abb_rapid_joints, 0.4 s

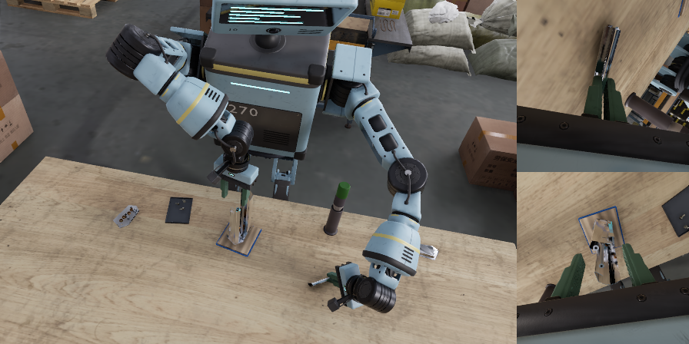R joints 141 8 -123 112 112 -55 -76, 374 -14 214, 0 0 -100, -27 -96 0, 52. L joints 92 38 -109 53 130 -90 -50, 442 305 24, -60 -40 -69, -58 -38 72, 5. Torso joints 456. Base. Camera 1119 129 1007, -73 -8 -67, -18 98 8
T_ROB_R: MoveAbsJ [141.2,7.5,-123.0,112.5,112.4,-54.8,-75.6], vmax, fine, tool0;
T_ROB_R: g_MoveTo 52.4;
T_ROB_L: MoveAbsJ [91.7,37.6,-109.1,53.2,129.9,-90.2,-50.4], vmax, fine, tool0;
T_ROB_L: g_MoveTo 4.8;
Set_torso [455.8];
Set_base [0.0,0.0,0.0];

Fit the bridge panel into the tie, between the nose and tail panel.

T_ROB_R: MoveAbsJ [142.3,6.9,-123.2,113.2,110.1,-52.4,-71.0], vmax, fine, tool0;
T_ROB_L: MoveAbsJ [92.9,39.0,-108.9,56.0,129.1,-89.4,-48.6], vmax, fine, tool0;
T_ROB_L: g_MoveTo 0.1;
